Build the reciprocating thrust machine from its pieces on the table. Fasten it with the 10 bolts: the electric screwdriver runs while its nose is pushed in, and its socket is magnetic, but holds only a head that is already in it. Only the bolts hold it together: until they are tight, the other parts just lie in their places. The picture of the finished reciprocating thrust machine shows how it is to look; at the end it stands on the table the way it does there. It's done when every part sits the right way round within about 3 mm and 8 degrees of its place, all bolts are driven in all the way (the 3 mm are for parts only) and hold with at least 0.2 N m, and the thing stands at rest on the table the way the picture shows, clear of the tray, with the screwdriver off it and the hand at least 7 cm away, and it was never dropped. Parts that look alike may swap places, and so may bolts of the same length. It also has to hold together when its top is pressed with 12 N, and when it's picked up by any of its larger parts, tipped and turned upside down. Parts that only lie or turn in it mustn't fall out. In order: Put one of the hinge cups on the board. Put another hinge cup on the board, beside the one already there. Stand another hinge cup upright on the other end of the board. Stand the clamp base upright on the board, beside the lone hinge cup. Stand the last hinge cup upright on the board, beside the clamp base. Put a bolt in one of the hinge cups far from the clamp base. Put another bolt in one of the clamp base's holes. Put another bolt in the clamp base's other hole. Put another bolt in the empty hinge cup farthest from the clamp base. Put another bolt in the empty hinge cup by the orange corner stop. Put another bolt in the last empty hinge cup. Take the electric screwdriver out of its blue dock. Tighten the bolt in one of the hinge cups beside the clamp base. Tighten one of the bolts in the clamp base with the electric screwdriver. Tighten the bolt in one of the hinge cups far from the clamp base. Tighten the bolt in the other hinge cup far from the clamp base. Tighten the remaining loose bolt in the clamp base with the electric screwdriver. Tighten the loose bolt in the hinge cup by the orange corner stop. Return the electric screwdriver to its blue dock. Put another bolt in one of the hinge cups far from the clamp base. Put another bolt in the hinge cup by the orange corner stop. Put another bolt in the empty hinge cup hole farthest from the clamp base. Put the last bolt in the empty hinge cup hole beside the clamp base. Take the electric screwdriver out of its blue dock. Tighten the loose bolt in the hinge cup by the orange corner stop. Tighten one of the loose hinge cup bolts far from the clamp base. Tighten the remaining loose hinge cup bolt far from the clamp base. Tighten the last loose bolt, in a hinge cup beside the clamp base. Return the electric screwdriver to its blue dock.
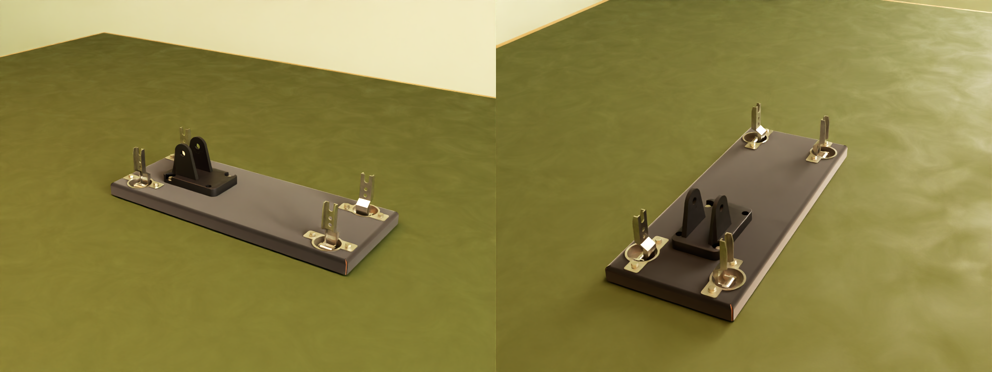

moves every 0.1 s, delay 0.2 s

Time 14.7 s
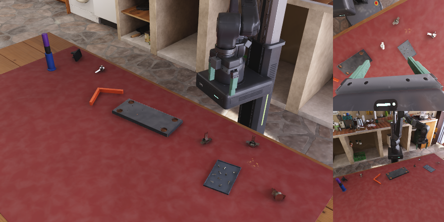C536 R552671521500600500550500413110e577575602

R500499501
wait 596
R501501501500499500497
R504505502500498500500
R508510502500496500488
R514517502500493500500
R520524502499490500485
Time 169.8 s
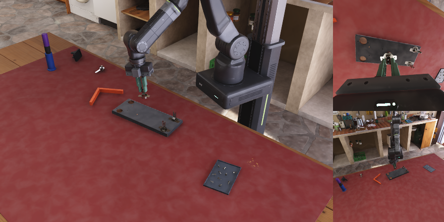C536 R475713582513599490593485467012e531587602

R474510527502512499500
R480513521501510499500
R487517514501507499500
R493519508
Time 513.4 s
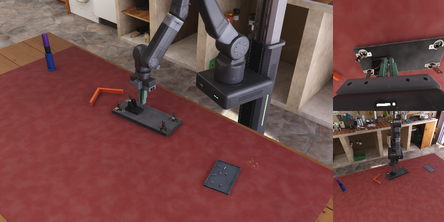C536 R475731583494600492580500440006e525592597

R502511501
R501509500
R501505500
hold
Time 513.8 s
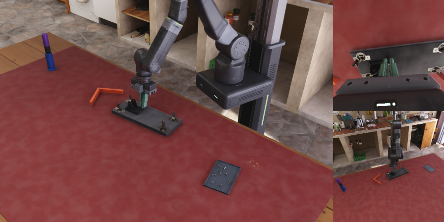C536 R476736583494599492580500440006e522595595

R501500501
hold
R500500500
hold
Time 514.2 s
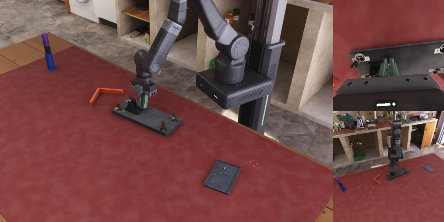C536 R476737583493599492580500440006e521596594

hold
hold
hold
hold
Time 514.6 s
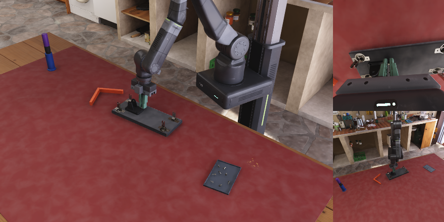C536 R476737583493599492580500440006e521596594

hold
hold
R501501501
hold
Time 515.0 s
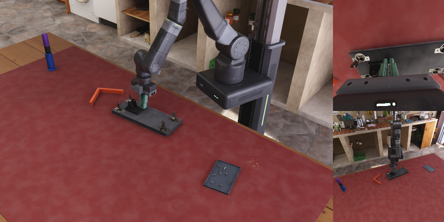C536 R476737583493599492580500440006e521596594

hold
hold
hold
hold
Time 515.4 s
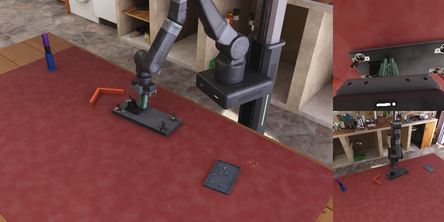C536 R476737583493599492580500440006e521596594

hold
hold
hold
R501501500
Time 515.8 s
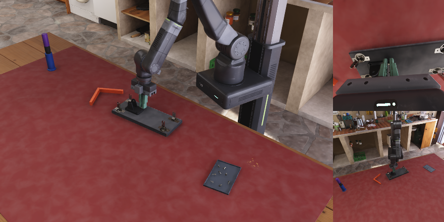C536 R476737583493599492580500440006e521596594

hold
R500500500
R500500499
hold
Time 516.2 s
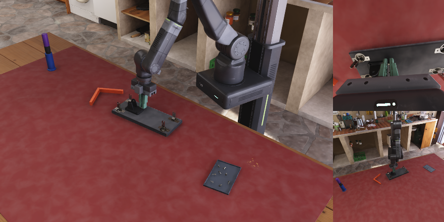C536 R476737583493599492580501440006e521596594

R500500499
hold
hold
R500500500
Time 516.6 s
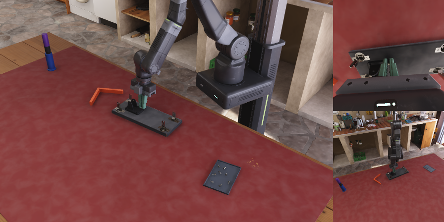C536 R475737583493599492580501440006e521596594

R500501499499500501500
R500501499497500502500
R500501499494500504500
R500502499493500505500
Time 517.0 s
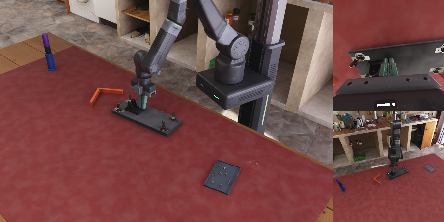C536 R475737583492599490580500440006e521596594

R501502500492500506500
R501502500494500505500
hold
hold
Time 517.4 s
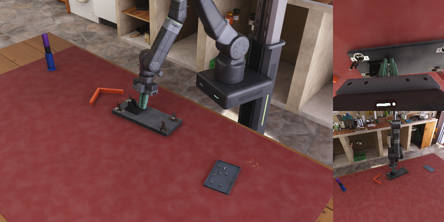C536 R476737583485597481580501440006e521595596

hold
hold
R500501500
hold
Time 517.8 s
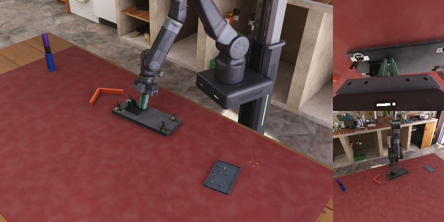C536 R476737583484597480580501440006e521595597

hold
R500501500500500500515
R500501500500500500504
hold
R501500500
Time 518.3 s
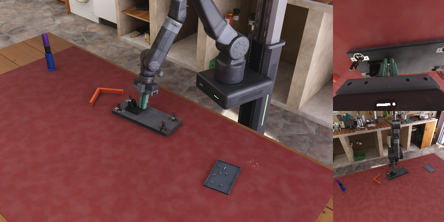C536 R475737583484597480580501440006e521595597

R501498501
R501494501
R502488502
R503482503
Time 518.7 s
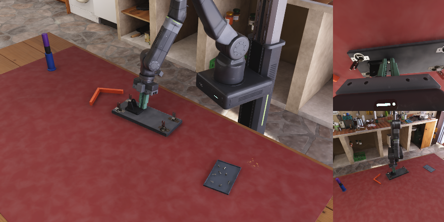C536 R475737583484597480580501440010e521595597

R502477503
R502479502
R502485501
R501493501
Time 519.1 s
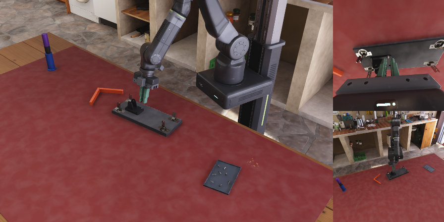C536 R476729584484597480580501440010e527590600

hold
R500499500
R501499500
hold
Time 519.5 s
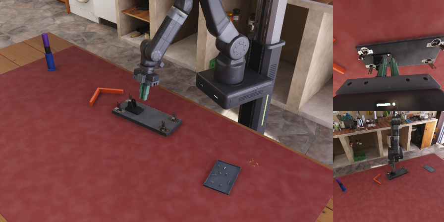C536 R476726584484597480580501440010e530588602

hold
hold
hold
hold
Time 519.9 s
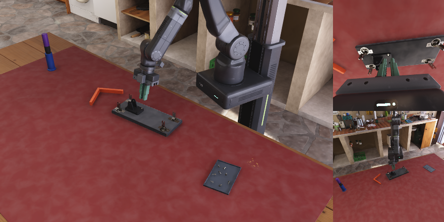C536 R476726584484597480580501440010e530588602

hold
hold
hold
hold
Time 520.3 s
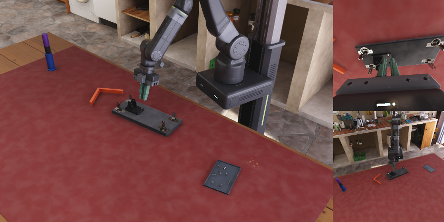C536 R476726584484597480580501440010e530588602

hold
hold
hold
hold
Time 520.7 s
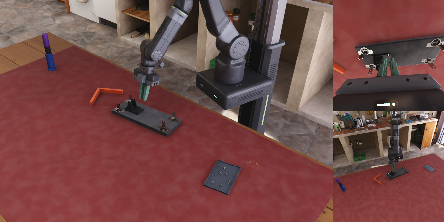C536 R476726584484597480580501440010e530588602

hold
hold
hold
hold
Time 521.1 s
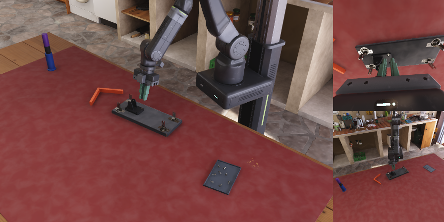C536 R476726584484597480580501440010e530588602

hold
hold
hold
hold
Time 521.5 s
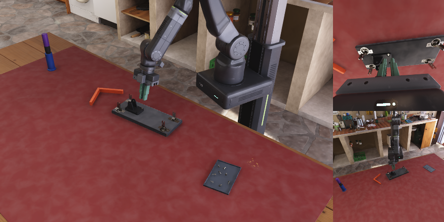C536 R476726584484597480580501440010e530588602

hold
hold
hold
hold
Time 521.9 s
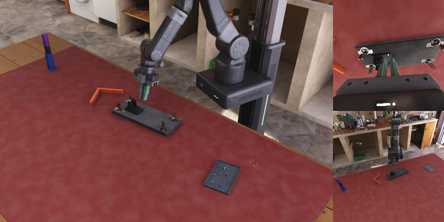C536 R476726584484597480580501440010e530588602

hold
hold
hold
hold
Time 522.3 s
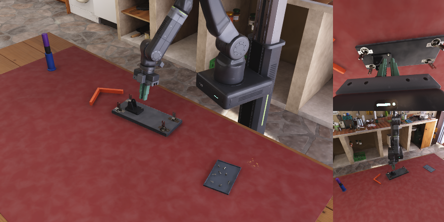C536 R476726584484597480580501440010e530588602

hold
hold
hold
hold
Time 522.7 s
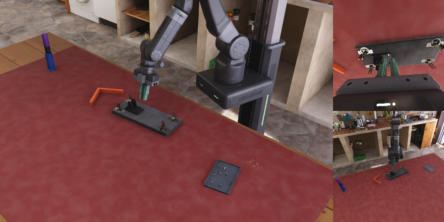C536 R476726584484597480580501440010e530588602

hold
hold
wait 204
R504500497500497500500
R508500492502494499500
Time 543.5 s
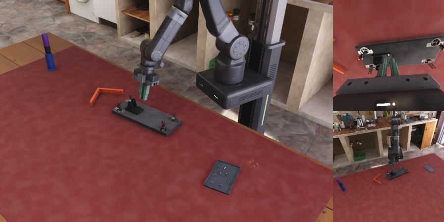C536 R476726584484597480580501440010e530588602

R514500486504490498500
R520500481506485498500
R526501474508480497500
R531501469510476497500
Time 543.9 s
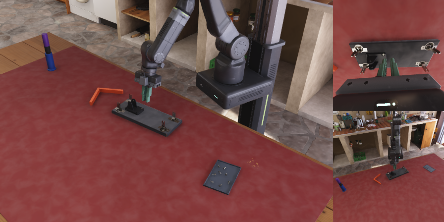C536 R481726579489598483587501450010e531588600

R532502466511473498500
R533502466512472498500
R533501466512473499500
R532500465512473501500
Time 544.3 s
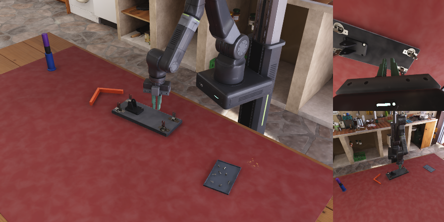C536 R494727565497600496599503486010e537589589

R531500466512473502500
R530500466512473503504
R530501466512474504500
R530501466512475505500
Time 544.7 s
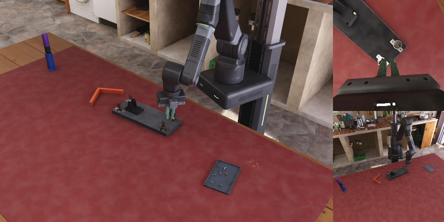C536 R507728549493599514596503528010e547591576

R529500466512475506497
R528500464511476507500
R528500464510477509500
R528499464509478510500
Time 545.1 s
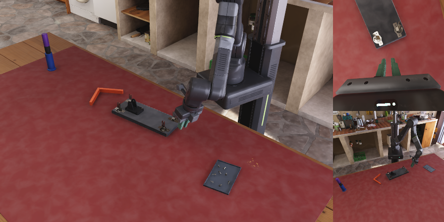C536 R520728534477593527577501564014e560596563

R529498464509479510500
R529499463508480511500
R528499462507481512500
R528499462506482512500
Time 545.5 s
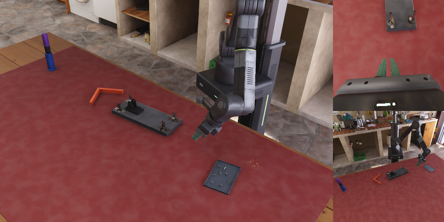C536 R533728517454584528552500586012e574603553

R528499463505483513504
R528499463504484513500
R528500464502485513500
R526502466501487513500
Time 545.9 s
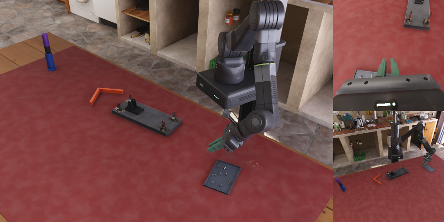C536 R547728497429568519524498597012e592616543

R521506472501490511497
R515510479500492508500
R509513487500495505500
R505514493500497503507
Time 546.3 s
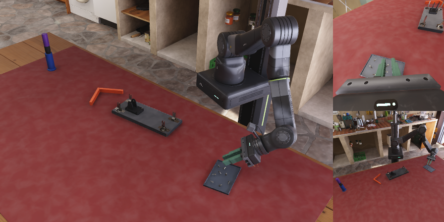C536 R556730485418556508510499600016e600625538

R502511497499499501500
R500507500
R499504501
hold
